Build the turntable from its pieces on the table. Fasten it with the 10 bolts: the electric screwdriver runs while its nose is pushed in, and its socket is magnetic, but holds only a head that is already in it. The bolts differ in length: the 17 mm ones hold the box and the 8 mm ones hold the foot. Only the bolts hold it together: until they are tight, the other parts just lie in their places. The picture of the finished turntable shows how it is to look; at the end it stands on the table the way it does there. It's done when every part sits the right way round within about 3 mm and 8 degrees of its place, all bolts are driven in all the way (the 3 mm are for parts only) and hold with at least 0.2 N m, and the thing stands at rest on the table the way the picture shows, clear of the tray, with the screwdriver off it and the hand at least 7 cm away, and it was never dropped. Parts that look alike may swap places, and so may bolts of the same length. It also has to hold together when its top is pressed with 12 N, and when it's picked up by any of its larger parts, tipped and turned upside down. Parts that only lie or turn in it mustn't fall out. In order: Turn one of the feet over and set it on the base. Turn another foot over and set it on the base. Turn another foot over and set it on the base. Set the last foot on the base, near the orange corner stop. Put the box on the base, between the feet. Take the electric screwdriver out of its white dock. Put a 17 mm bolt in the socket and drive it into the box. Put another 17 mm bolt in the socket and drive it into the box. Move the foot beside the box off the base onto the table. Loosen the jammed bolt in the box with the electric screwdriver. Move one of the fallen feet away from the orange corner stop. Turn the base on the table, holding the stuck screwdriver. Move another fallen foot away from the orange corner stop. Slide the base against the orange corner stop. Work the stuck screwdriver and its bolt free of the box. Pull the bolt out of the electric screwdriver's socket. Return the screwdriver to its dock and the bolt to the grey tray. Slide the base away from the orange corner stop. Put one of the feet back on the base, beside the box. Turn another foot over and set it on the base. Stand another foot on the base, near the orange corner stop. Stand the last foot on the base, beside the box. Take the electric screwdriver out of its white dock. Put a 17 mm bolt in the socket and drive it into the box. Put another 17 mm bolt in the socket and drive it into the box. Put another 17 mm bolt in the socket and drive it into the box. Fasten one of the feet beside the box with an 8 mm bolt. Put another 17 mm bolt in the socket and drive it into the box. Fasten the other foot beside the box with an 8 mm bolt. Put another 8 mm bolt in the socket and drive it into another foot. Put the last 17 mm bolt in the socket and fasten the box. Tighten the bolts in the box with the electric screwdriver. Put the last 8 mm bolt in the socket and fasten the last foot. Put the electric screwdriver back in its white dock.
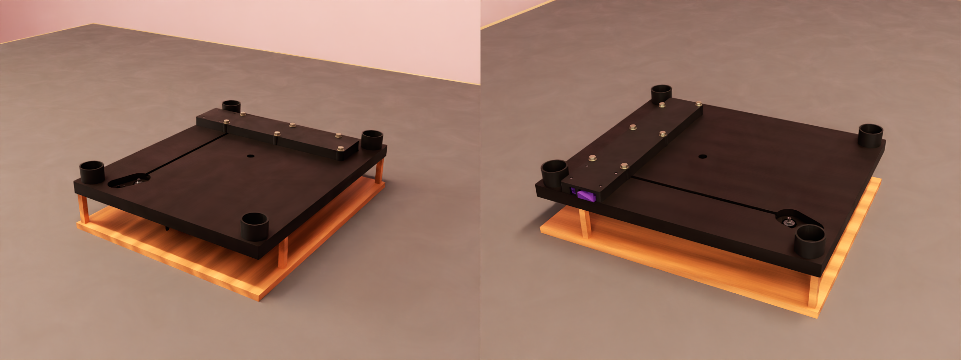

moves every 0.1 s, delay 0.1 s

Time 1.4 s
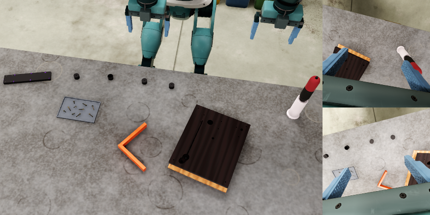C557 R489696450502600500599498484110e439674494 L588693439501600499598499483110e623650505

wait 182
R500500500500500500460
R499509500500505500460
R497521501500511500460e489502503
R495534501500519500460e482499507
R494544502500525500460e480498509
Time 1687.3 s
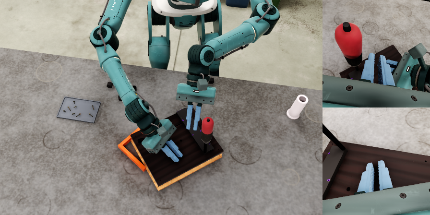C557 R516753363560566454440498420011e452709454 L525716367488567427403507522010e586689458

hold
hold
hold
hold
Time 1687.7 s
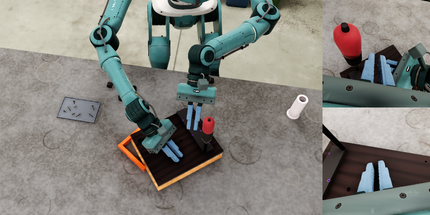C557 R516753363560566454440498420011e452709454 L525715367488567427403506522010e586689458

hold
hold
hold
hold
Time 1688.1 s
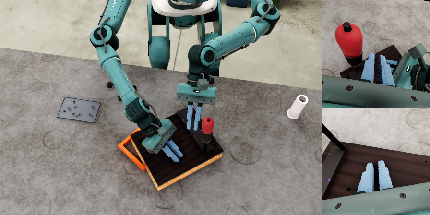C557 R516753363560566454440498420011e452709454 L525716367488567427403506522010e586689458

hold
hold
hold
hold
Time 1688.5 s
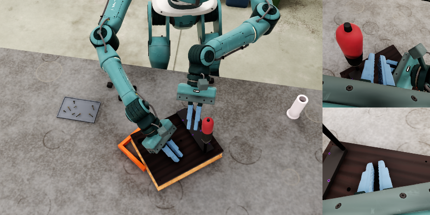C557 R516753363560566454440498420011e452709454 L525715367488567427403506522010e586689458

R500504500
hold
hold
hold
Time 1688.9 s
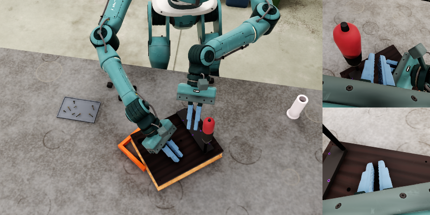C557 R516753363560566454441498420011e452709454 L525715367488567427403506522010e586689458

hold
hold
hold
hold
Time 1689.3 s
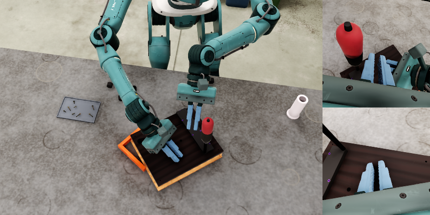C557 R516753363560566454440498420011e452709454 L525715367488567427403506522010e586689458

hold
hold
hold
hold
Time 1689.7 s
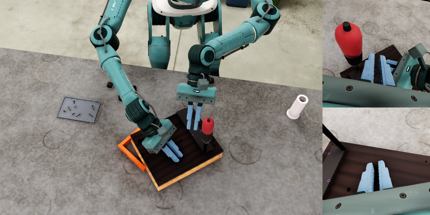C557 R516753363560566454440498420011e452709454 L525716367488567427403506522010e586689458

hold
hold
hold
hold
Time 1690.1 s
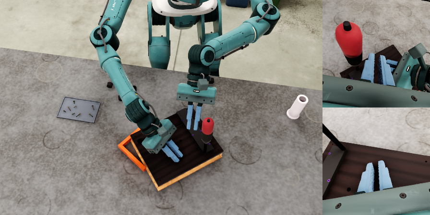C557 R516753363560566454441498420011e452709454 L525716367488567427403506522010e586689458

hold
hold
hold
hold
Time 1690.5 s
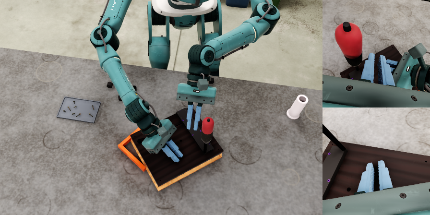C557 R516753363560566454440498420011e452709454 L525716367488567427403506522010e586689458

hold
hold
hold
hold
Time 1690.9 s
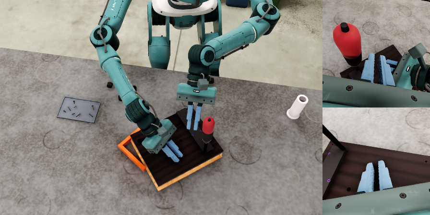C557 R516753363560566454441498420011e452709454 L525716367488567427403506522010e586689458

hold
hold
hold
hold
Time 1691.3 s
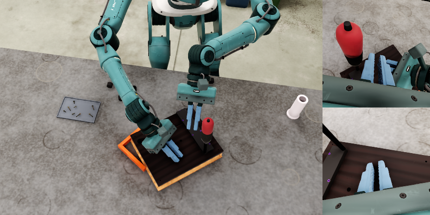C557 R516753363560566454440498420011e452709454 L525716367488567427403506522010e586689458

hold
hold
hold
hold
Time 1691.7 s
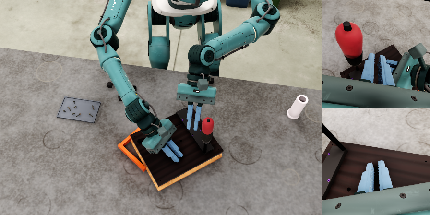C557 R516753363560566454440498420011e452709454 L525716367488567427403506522010e586689458

hold
hold
hold
hold
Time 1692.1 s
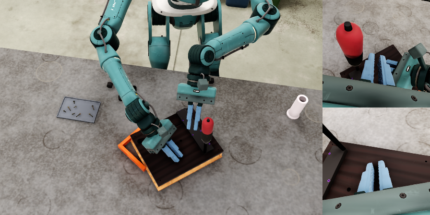C557 R516753363560566454440498420011e452709454 L525716367488567427403506522010e586689458

hold
hold
hold
hold
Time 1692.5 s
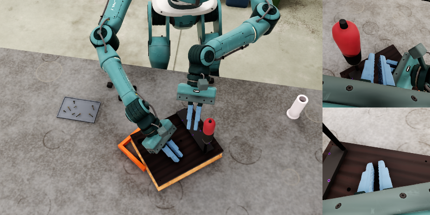C557 R516753363560566454440498420011e452709454 L525716367488567427403506522010e586689458

hold
hold
hold
hold
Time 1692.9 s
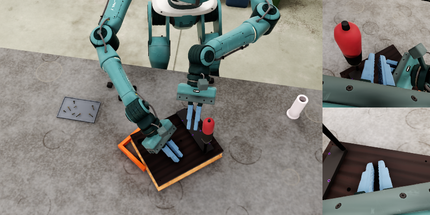C557 R516753363560566454440498420011e452709454 L525716367488567427403506522010e586689458

hold
hold
hold
hold
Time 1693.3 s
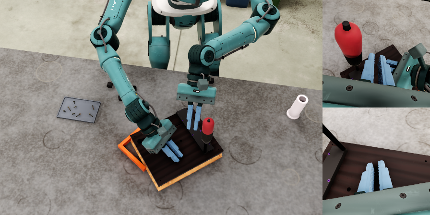C557 R516753363560566454440498420011e452709454 L525716367488567427403506522010e586689458

hold
hold
hold
hold
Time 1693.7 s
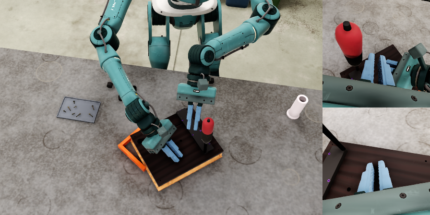C557 R516753363560566454440498420011e452709454 L525716367488567427403506522010e586689458

hold
hold
hold
hold
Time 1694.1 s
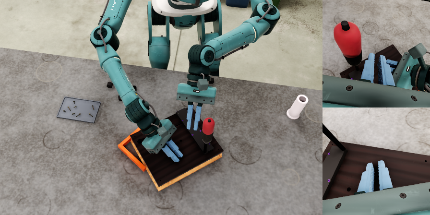C557 R516753363560566454440498420011e452709454 L525716367488567427403506522010e586689458

hold
hold
hold
hold
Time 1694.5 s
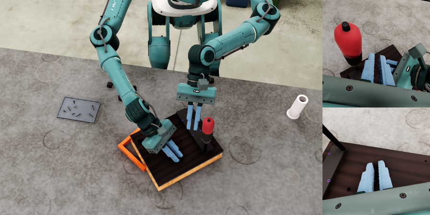C557 R516753363560566454440498420011e452709454 L525716367488567427403506522010e586689458

hold
hold
hold
hold
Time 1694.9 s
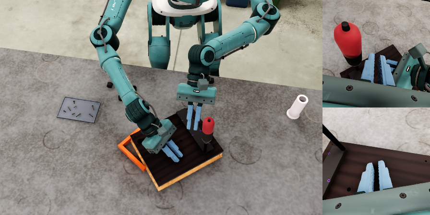C557 R516753363560566454440498420011e452709454 L525716367488567427403506522010e586689458

hold
hold
hold
hold
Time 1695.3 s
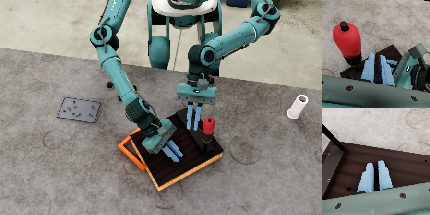C557 R516753363560566454440498420011e452709454 L525716367488567427403506522010e586689458

hold
hold
hold
hold
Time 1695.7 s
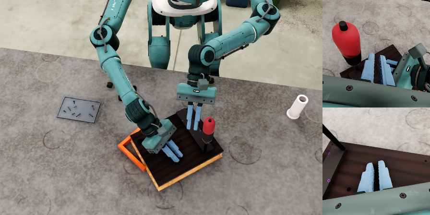C557 R516753363560566454440498420011e452709454 L525716367488567427403506522010e586689458

hold
hold
hold
hold
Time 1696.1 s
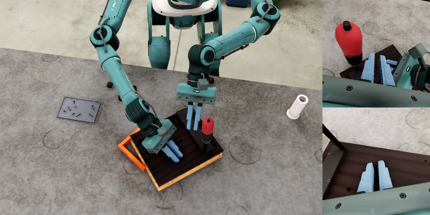C557 R516753363560566454440498420011e452709454 L525716367488567427403506522010e586689458

hold
hold
hold
hold
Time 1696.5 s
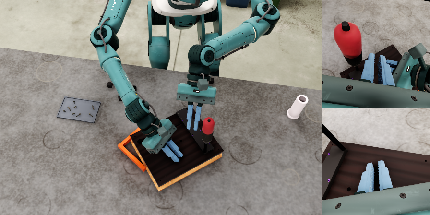C557 R516753363560566454440498420011e452709454 L525716367488567427403506522010e586689458

hold
hold
hold
hold
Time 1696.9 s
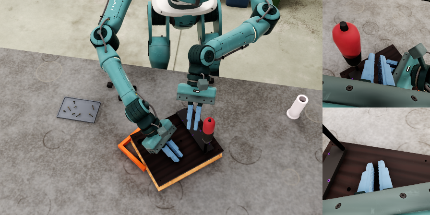C557 R516753363560566454440498420011e452709454 L525716367488567427403506522010e586689458

hold
hold
hold
hold
